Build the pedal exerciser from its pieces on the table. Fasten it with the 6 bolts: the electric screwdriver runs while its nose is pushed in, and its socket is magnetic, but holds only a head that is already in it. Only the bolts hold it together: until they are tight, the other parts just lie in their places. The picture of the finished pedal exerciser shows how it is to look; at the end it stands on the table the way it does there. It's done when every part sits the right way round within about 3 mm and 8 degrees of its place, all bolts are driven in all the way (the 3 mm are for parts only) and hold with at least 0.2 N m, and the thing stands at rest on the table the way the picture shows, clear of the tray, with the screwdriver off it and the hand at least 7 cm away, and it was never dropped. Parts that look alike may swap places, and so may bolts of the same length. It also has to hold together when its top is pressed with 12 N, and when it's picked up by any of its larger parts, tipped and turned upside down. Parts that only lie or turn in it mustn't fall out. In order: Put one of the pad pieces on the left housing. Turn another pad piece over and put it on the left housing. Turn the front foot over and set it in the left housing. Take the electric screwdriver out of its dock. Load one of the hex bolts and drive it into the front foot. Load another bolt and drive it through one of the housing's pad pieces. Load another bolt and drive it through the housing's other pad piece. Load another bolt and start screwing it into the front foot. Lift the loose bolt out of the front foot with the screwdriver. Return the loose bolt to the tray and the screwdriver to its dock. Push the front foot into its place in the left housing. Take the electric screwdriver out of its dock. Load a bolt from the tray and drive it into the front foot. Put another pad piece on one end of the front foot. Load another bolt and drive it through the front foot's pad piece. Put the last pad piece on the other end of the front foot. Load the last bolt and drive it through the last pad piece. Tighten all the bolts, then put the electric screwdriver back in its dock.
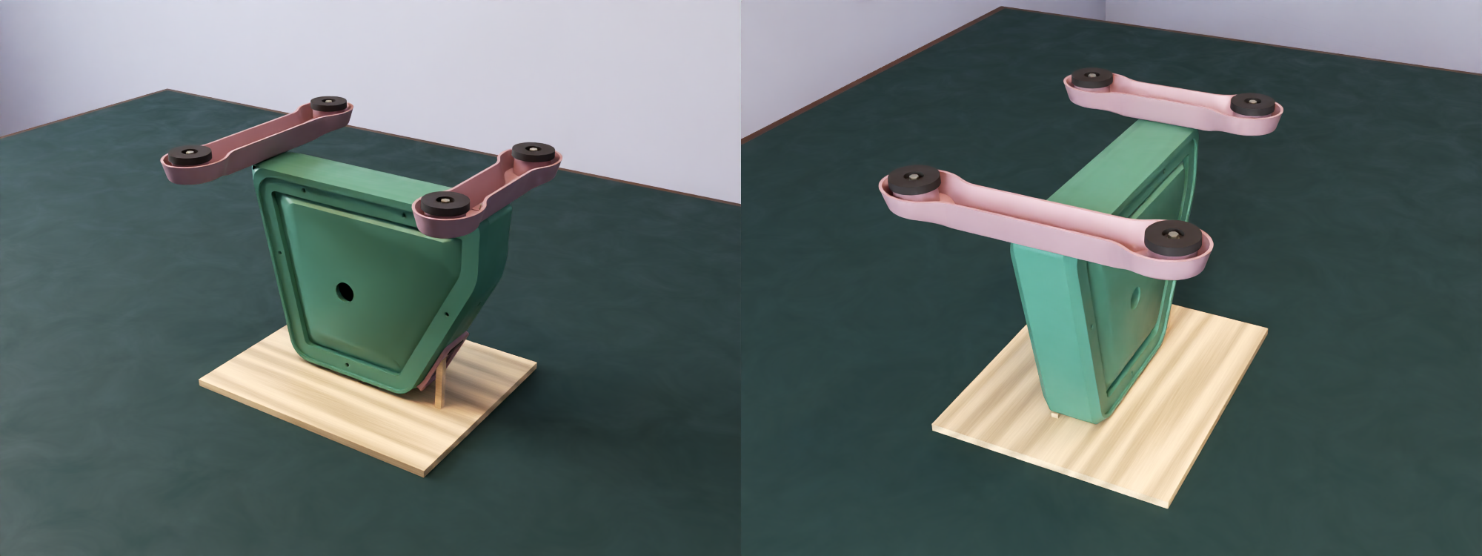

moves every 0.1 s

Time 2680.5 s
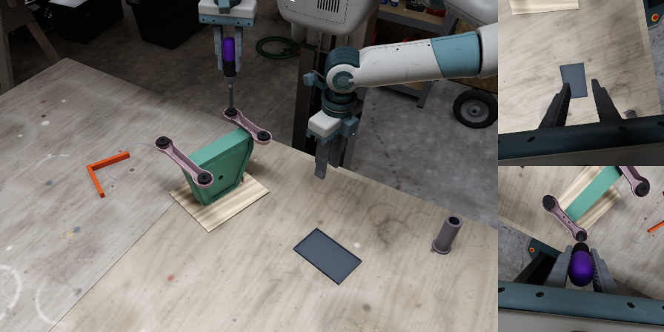C544 R490656504500600500402500518033e414596542 L547683439500600500570500572040e629594434

hold
hold
hold
R500498502
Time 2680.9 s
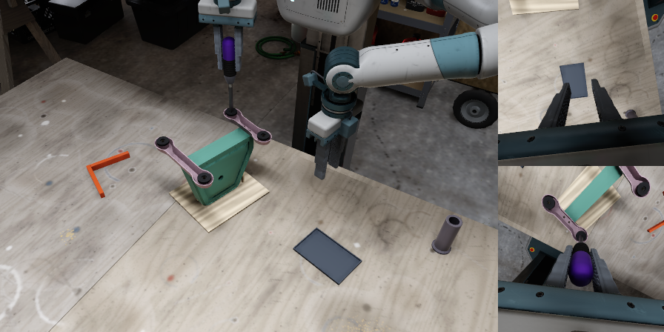C544 R489656504500600500402500518033e414596542 L547683439500600500570499572040e629594434

hold
hold
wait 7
R499500502
R499502502
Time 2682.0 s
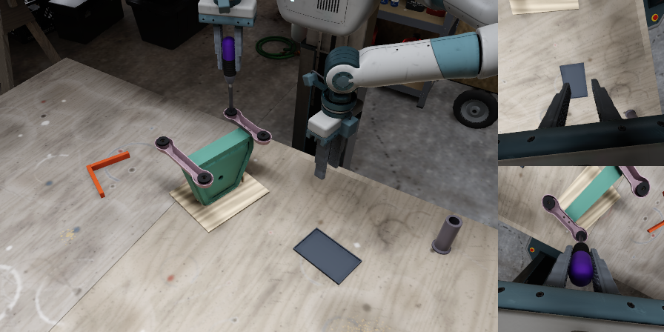C544 R489656504500600500402500518033e414596542 L547683439500600500570499572040e629594434

R499505502
R500507501
R500506501
R500504501
